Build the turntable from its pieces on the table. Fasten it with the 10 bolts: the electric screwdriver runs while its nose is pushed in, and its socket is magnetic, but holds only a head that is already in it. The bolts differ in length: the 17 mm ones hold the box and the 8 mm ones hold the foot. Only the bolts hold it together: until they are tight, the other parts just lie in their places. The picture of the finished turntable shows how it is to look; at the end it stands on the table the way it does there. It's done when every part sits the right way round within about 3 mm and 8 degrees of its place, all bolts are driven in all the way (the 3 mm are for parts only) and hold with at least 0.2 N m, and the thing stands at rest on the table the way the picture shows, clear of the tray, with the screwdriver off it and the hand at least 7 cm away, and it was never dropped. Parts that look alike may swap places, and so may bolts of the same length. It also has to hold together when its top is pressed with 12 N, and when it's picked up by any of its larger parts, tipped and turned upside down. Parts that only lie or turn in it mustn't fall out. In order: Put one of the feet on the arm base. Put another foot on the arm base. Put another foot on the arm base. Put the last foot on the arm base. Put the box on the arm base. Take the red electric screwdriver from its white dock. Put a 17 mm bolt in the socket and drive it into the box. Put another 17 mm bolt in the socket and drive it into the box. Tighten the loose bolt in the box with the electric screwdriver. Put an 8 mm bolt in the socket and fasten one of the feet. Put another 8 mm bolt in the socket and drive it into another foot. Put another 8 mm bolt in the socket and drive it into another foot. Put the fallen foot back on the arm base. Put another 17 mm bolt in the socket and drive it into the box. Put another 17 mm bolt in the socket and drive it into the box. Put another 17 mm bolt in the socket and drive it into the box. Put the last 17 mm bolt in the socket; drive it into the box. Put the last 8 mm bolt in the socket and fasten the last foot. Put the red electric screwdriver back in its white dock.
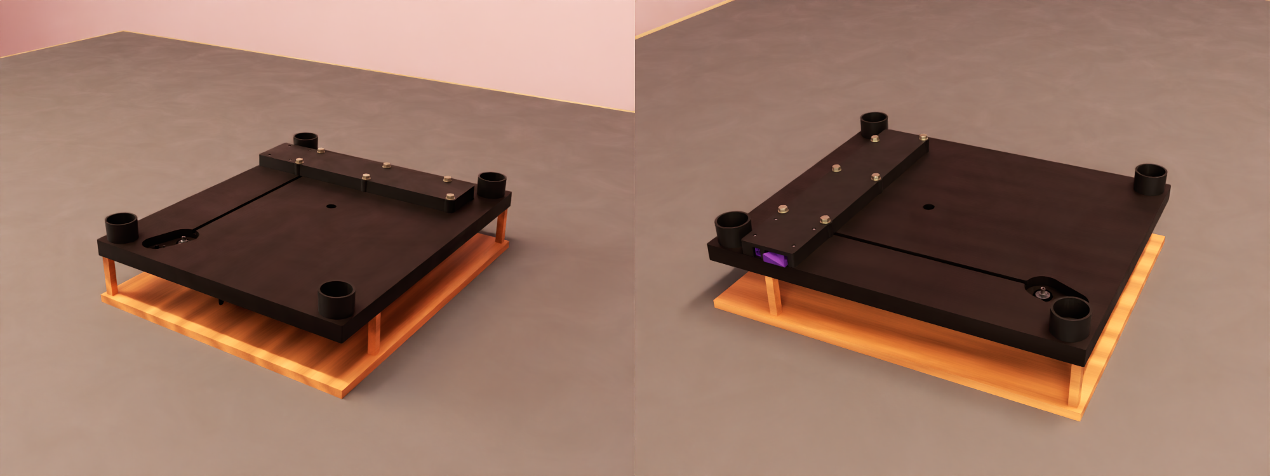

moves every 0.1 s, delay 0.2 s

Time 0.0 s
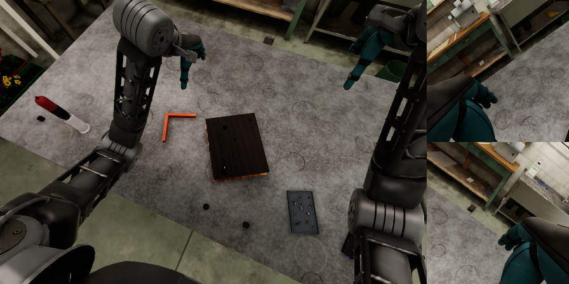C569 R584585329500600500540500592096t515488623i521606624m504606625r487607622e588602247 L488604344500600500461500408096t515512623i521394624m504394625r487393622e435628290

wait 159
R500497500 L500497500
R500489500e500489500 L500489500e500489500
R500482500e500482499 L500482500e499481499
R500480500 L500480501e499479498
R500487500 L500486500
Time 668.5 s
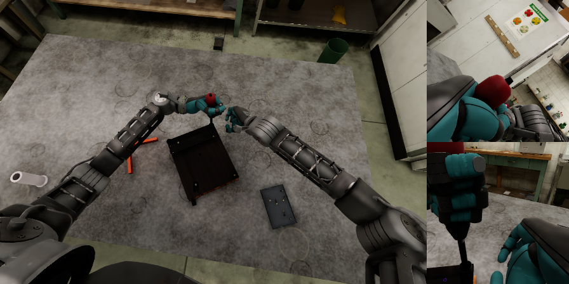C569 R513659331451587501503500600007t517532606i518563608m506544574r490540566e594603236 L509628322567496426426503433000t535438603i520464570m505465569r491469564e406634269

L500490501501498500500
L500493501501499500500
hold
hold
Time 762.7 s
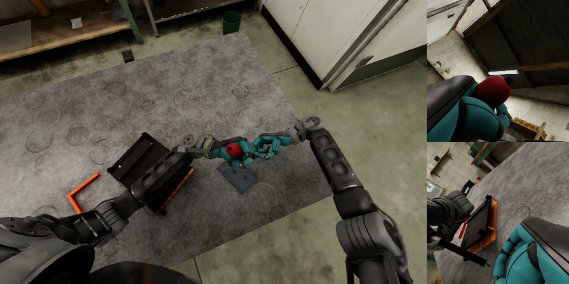C569 R539656294445517418425531558000t518543605i519553607m506545563r490544556e587615236 L524613274553480418435553445000t535438603i520464570m505465569r491468564e419648241

hold
Rt500501499i500499498m500500502r500499502
Rt500494502i500505500m500500505r500497506
Rt500489503i499509501m500498508r500499507
Rt500489503i499508501m500499508r500499506
Rt500494501r500499505
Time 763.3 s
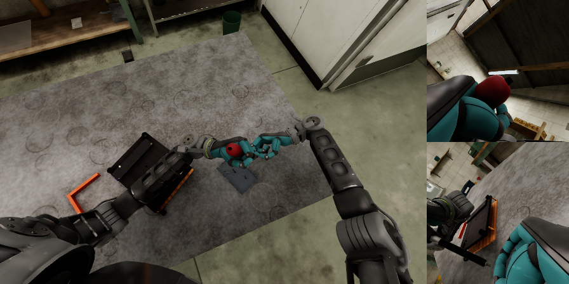C569 R539656294445517418425531558000t518542605i519554607m506545565r490542559e587615236 L524613274553480418435553445000t535438603i520464570m505465569r491468564e419648241

Rt500498499
Ri500501500m500500502
hold
hold
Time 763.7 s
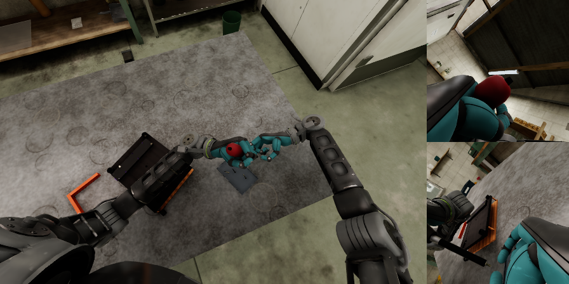C569 R539656294445517418425531558006t518532607i518562608m506543573r490540566e587615236 L524613274553480418435553445000t535438603i520464570m505465569r491468564e419648241

L500499500
R502500502 L499497500
R503500504 L498494500
R505499508 L496491499
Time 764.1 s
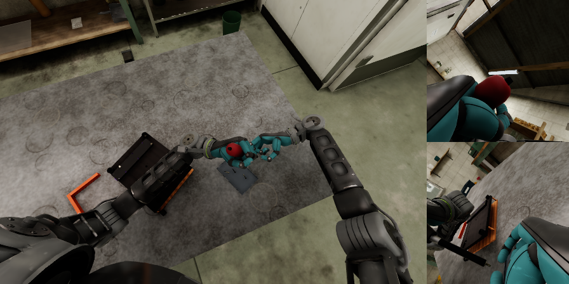C569 R539656294445517418425531558007t518532606i518563608m506543574r490540566e587615236 L524613274553480418435553445000t535438603i520464570m505465569r491468564e419648241

R506496511 L494488499i501490486
R505486508 L495480499
R501475503 L498472499e494500508
R502470499 L500469500
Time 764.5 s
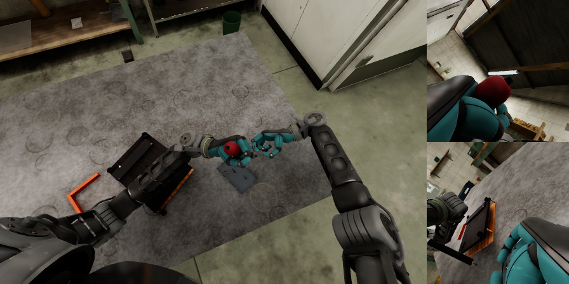C569 R541655298445517418425531558007t518532606i518563608m506543574r490540566e585613239 L522609274553480418435553445000t535438603i520464570m505465569r491468564e418648241

R502471499e516493493 L500472500
R501481500 L499482500
hold
R499500500499500501500 L499499500
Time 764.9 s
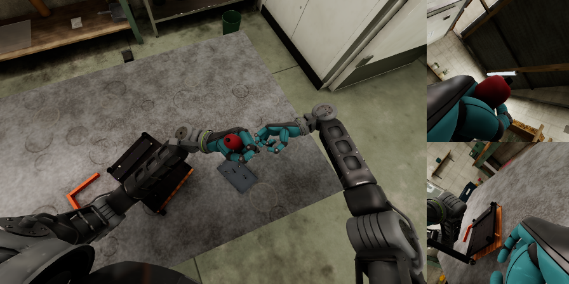C569 R542643298445518418425531558007t518532606i518563608m506543574r490540566e591610237 L522596274553480417435553446000t535438603i520464570m505465569r491468564e416647245

Li502490486
hold
hold
hold
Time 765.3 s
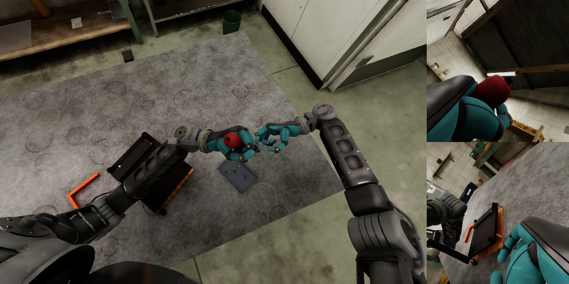C569 R542642298445516418424531557007t518532606i518563608m506543574r490540566e591610237 L522596274553480418435553445000t535438603i520464570m505465569r491468564e416647246

hold
hold
B500500505
B500500517
B500500532
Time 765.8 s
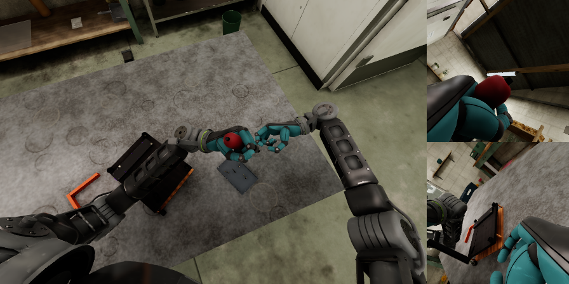C569 R542642298445516418424531557007t518532606i518563608m506543574r490540566e591610237 L522596274553480418435553445000t535438603i520464570m505465569r491468564e416647246

B500500546
B500500557
B500500566
B500500571
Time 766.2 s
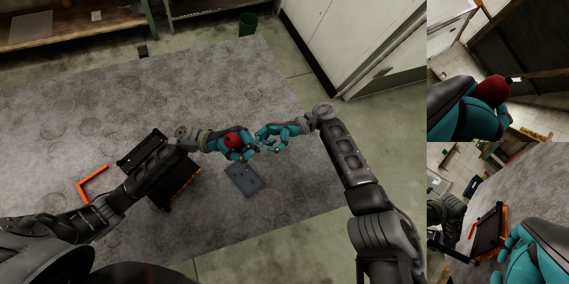C569 R541640298446516417423531556007t518532606i518563608m506543574r490540566e592608236 L521594274554480419436553444000t535438603i520464570m505465569r491468564e417645245

B500500573
B500500572
B500500567
B500500558
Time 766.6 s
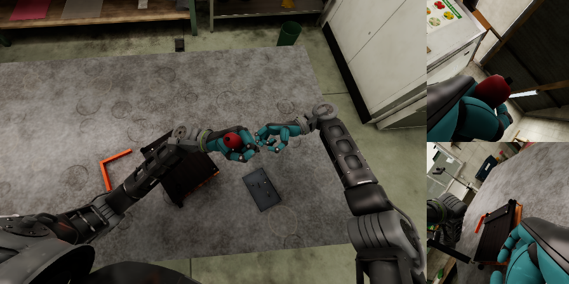C569 R541642301447516416422531555007t518532606i518563608m506543574r490540566e593610238 L522596276556480419437553443000t535438603i520464570m505465569r491468564e418647246

B500500547
B500500534
B500500519
hold
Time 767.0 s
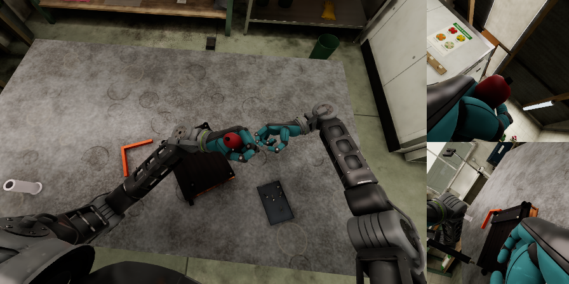C568 R542640297446516418424531556007t518532606i518563608m506543574r490540566e592607235 L522593273554480418435553445000t535438603i520464570m505465569r491468564e417644244

hold
hold
hold
hold
